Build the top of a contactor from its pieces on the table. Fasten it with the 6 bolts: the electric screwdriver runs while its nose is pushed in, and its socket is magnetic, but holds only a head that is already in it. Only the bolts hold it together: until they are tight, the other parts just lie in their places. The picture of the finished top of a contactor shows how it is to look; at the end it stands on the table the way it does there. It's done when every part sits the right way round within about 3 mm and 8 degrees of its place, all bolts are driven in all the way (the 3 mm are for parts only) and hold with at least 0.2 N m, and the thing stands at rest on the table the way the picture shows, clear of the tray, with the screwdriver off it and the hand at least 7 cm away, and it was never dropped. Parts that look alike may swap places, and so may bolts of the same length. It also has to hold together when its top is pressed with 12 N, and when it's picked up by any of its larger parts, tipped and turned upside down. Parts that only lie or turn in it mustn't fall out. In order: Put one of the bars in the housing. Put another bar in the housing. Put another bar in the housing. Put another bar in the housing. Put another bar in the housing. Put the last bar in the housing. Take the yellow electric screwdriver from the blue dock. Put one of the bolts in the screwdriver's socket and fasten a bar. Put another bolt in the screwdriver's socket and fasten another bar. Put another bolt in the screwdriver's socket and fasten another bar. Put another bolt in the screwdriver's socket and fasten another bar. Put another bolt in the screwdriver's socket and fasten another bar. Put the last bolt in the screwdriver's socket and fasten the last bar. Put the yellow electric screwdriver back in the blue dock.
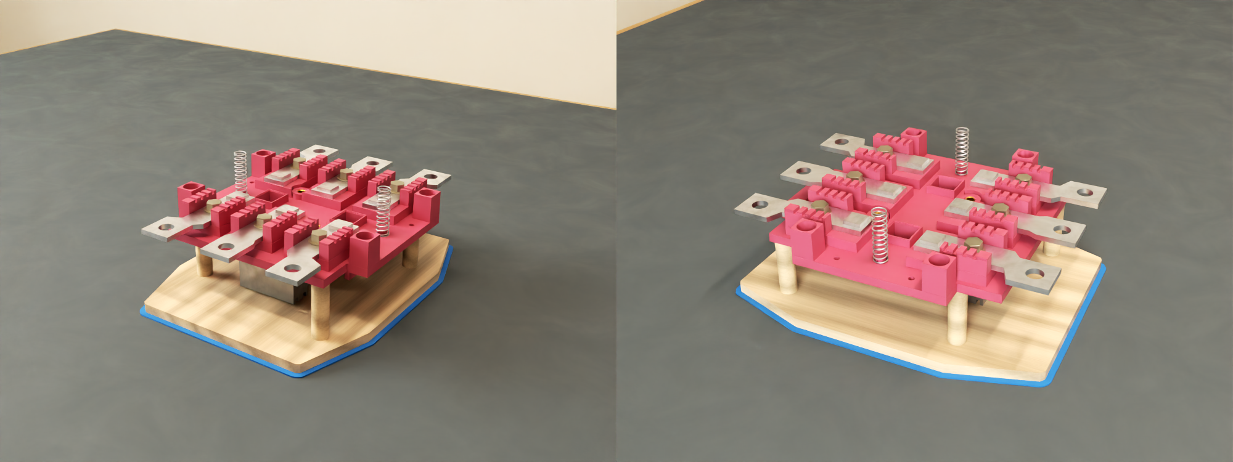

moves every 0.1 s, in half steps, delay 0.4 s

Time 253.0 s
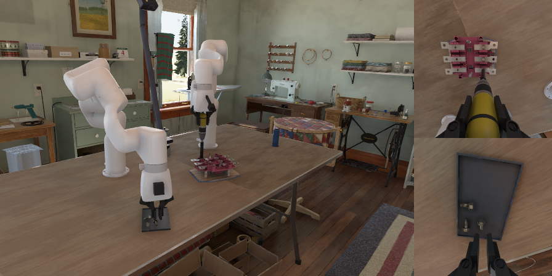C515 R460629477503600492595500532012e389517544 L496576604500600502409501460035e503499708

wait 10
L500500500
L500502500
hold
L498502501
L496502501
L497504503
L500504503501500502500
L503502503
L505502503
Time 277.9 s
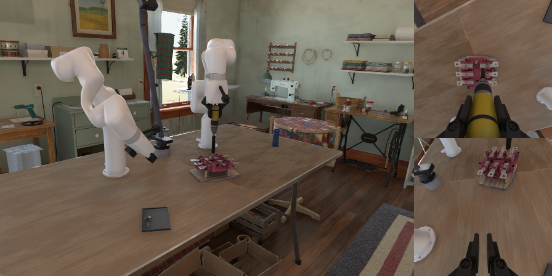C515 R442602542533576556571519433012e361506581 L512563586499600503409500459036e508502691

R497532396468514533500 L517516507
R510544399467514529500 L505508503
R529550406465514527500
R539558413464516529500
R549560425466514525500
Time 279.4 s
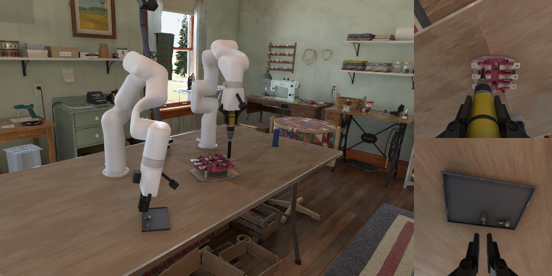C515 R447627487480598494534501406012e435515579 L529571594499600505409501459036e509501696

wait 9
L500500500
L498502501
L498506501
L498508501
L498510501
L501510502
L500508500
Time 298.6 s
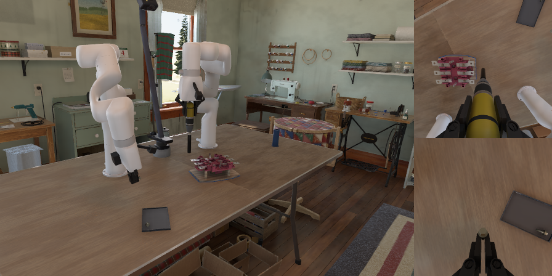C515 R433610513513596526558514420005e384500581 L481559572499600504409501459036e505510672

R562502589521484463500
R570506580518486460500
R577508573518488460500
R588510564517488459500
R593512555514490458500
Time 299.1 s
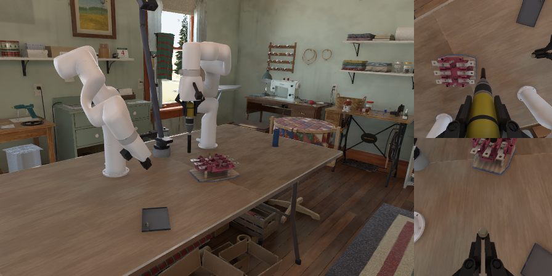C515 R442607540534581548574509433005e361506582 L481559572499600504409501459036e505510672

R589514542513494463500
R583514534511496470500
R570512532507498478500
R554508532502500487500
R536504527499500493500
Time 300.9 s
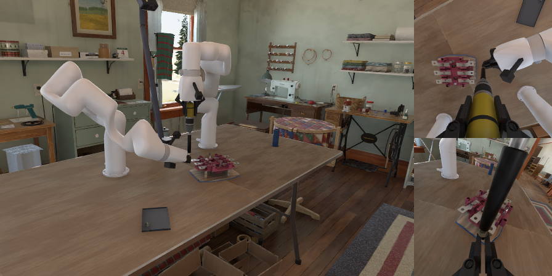C515 R480611568558542570581479445005e362523546 L481559573499600504409501459036e505510672

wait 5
L502498499
L502500496
L502504493
L500506494
L499504498
L500504500
L498506501
L497504503
L494502505
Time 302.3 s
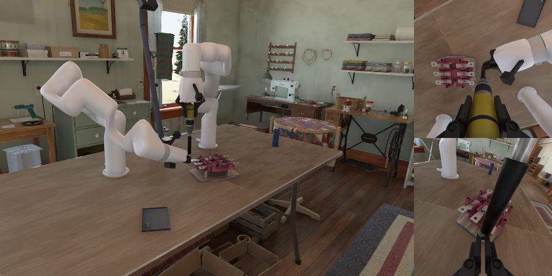C515 R480611568558542570581479445005e362523546 L482560571499600504409501459036e506511671

L491502505
L491502505500516500500
L493502504501556502500
L496500501501590502500
L498500501503606503500
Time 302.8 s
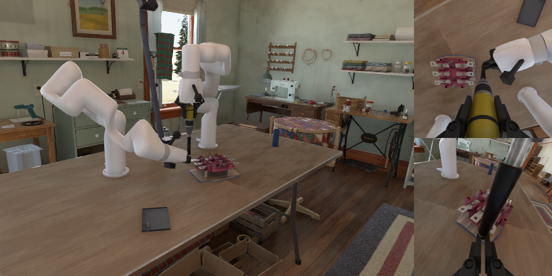C515 R480611569558542570581479445005e362523546 L481561572499600504409501459036e505510672

L498500501503612503500
L497500503503616503500
L497502503503580500500
L497502503503492503500
L498502501501420504500
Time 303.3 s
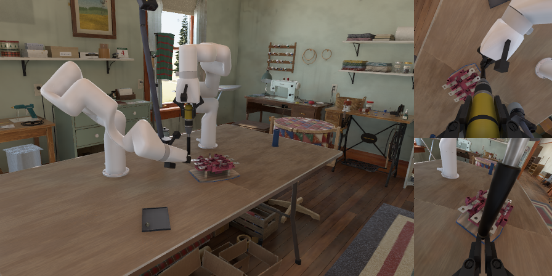C515 R480611569558542570581479446005e362523546 L480561572503600503403502524036e506510672

L500500500501390504500
L498498501501386504500
L500498503501392504500
R500498497503502503500 L500500503501400504500
R500500500508502509500 L498500501503422503500
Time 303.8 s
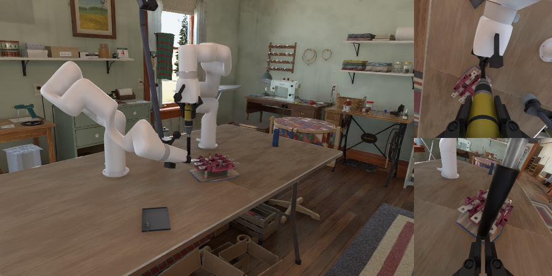C515 R480611569558542570581478446005e362523546 L480561573503600503405502530036e506510672

R498500501510500515500 L500500500503460503500
R498498501513500518500 L502500499503524503500
R498498501512500516500 L500500497501554502500
R497500503510500515500 L500502497501524502500
R498500501508500512500 L502500499501486502500
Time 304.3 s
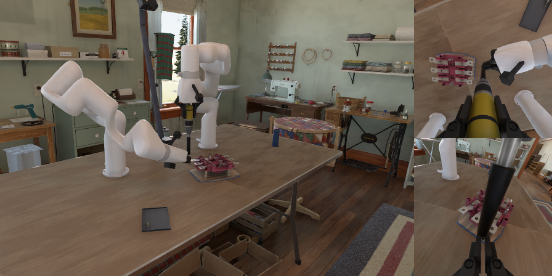C515 R480611569557542571582484445005e363523546 L480561573499600503414501448036e505509674

L502498499501482502500
R500500500 L500496500
hold
hold
hold
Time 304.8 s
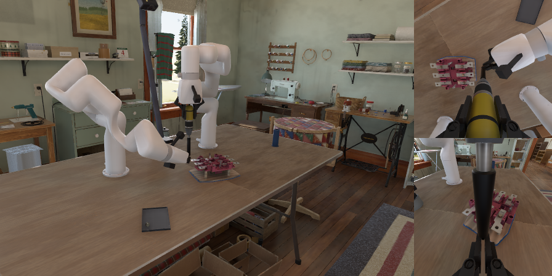C515 R479611569551543574583499444005e368520546 L481562572499600504408501461036e505510672

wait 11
R500502500500500500514
hold
hold
hold
hold
hold
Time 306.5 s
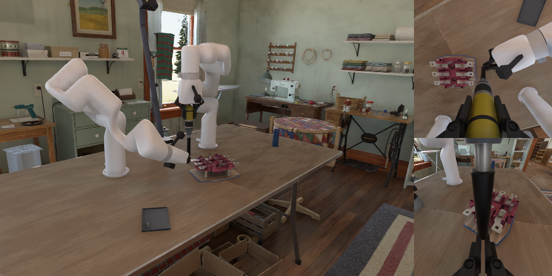C515 R479611569551543575583499444005e368520546 L481562572499600504409501459036e505510672

hold
R497498497
R491494492
R480488486501502504500
R467482484501504510500 L505498503
R447476485502506517500 L515498511
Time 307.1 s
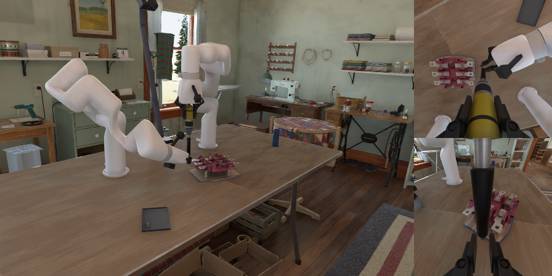C515 R479612569551543575583499444020e368520546 L481562572499600504409501459036e505510672

R429472485504510526492 L530498522
R410470485506516534500 L551498538
R400470486508520543500 L570498550
R398472480508522546500 L584498557501500502500
R400472473508524546500 L585498561
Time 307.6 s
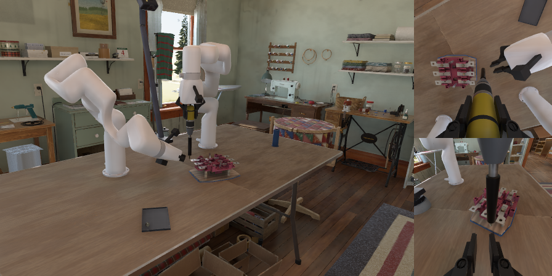C515 R470607565550547573580507441020e364515555 L483562574499600504409501460036e506509674

R402472466507524544500 L585498564
R402472458505526546500 L585498564
R409474450504528544500 L582508558
R411476440503528543500 L577522552
R418482430501530541500 L564532543
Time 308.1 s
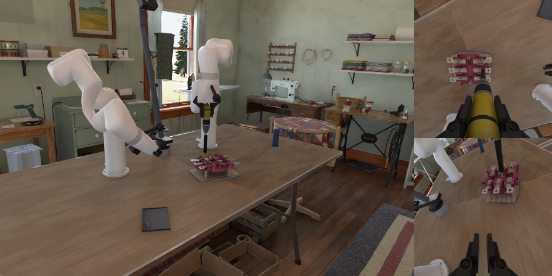C515 R445600560543562566557537427012e354509584 L502562588498600505408500460036e507502689

R426488421500532543500 L547536533
R438496413501532541500 L528532520501500502500
R451502407500534540500 L515520511
R467512401496536538500
R484520400495536536500
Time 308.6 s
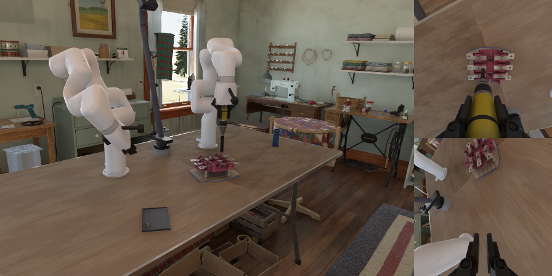C515 R422594544534575556517554418012e356508598 L522567601498600505409500460036e505499703

R503530400495538536500
R520536404493538535500
R535544412492540533500 L500498500
R545546418489540530500
R555550423487542530500
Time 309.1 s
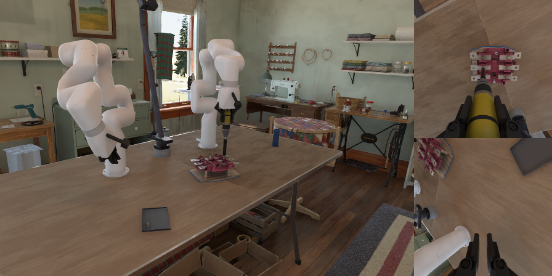C515 R412597520523586546472551419012e375501588 L525571603498600505409500460036e505499705

R562550428487542527500e599532467
R571552435485544526500
R581554443485544526500
R580554452484544524500
R584556459484540522500
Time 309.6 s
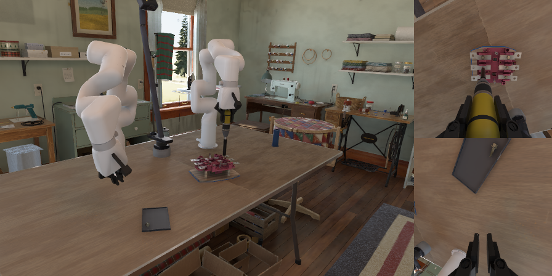C515 R422608498511594533432531434012e406503574 L525571604498600505409500460036e505499705

R576552468486534517500
R563542475488528513500
R545528482491518508500
R528518489494510502500e525520502
R510508494
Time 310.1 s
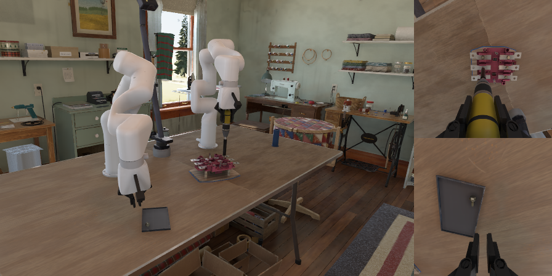C515 R443623485499598520407507463012e429514568 L524571604498600505409500460036e505499705

hold
R502498499
hold
hold
hold
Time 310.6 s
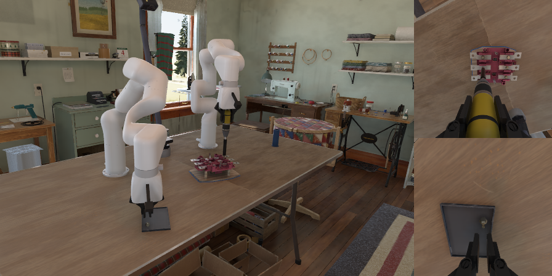C515 R451628481496599515403500475012e438521567 L525571604498600505409500460036e505499705

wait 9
L500500503
L501504504
L501506504
L501508502
L500508500
L500510500
L500508500
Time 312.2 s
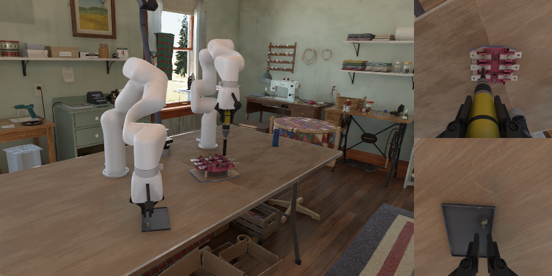C515 R451628481497599515403500474012e438521567 L524572604498600505408500460036e505499705

hold
L500504500
L502504499
L502504496
L503504495
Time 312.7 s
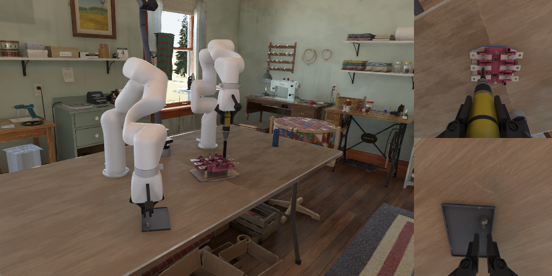C515 R451628481497599515403500474012e438521567 L525574604498600505409500460036e505499705

L503502495
hold
hold
L500498503
L497500505
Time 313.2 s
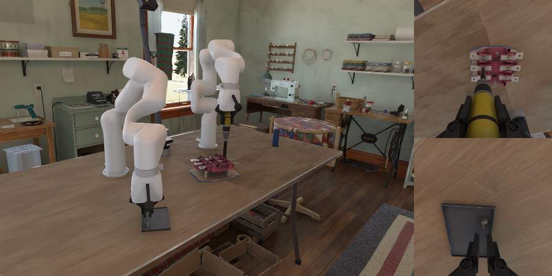C515 R451628481497599515403500474012e438521567 L525574603498600505409500460036e505499704

L497502508
L495502507
L497502505
L498502501
L502502496
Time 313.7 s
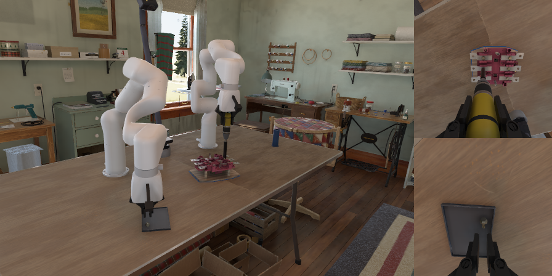C515 R451628481497599515403500474012e438521567 L525575604498600505409500460036e505499705

L502502496
L502500499
L500500500
hold
hold
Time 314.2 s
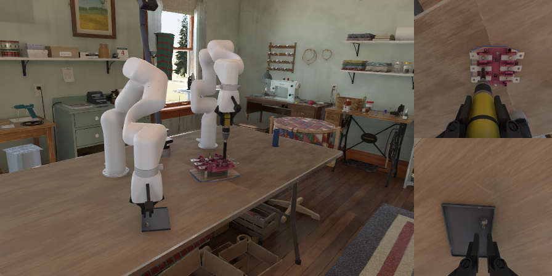C515 R451628481497599515403500474012e438521567 L525576604498600504409500460036e505499705

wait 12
L500498500
L500500500
hold
L500502500
hold
L503502500
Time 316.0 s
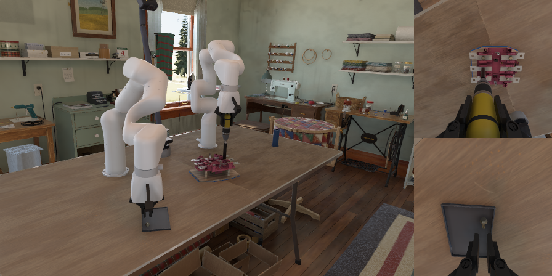C515 R451628481497599515403500474012e438521567 L525576604498600505409500460036e505499705

hold
hold
L497504500
L496502498
L494502500
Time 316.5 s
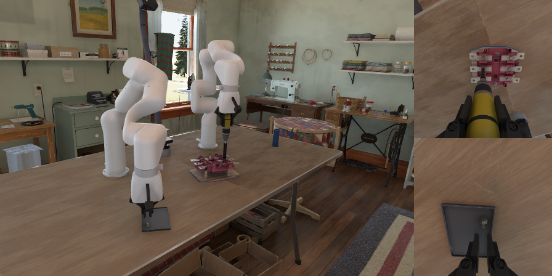C515 R451628481497599515403500474012e438521567 L525576604497600505408500460036e505499705

hold
L497500503
L500500503
L503500503
L504500502
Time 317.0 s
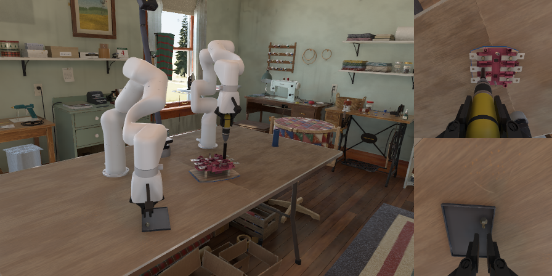C515 R451628481497599515403500474012e438521567 L525576604498600505409500460036e505499704

L504500502
L500500500
hold
hold
hold
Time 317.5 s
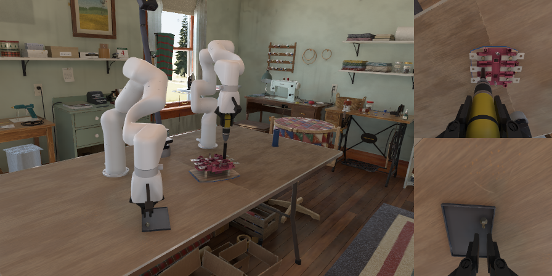C515 R451628481497599515403500474012e438521567 L525576604498600504409499460036e505499705

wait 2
L500500500
L500502500
L500508500
L500512500
L498514501
L498512501
L498512501
L500512503
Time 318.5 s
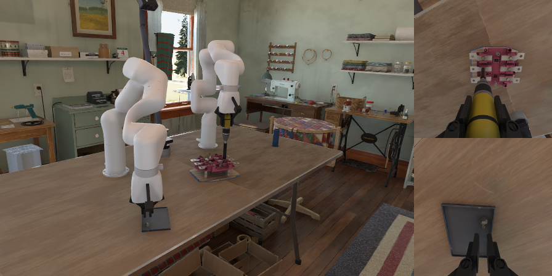C515 R451628481497599515403500474012e438521567 L525577604498600505409500460036e505499705

L500514503
hold
hold
hold
L500512503
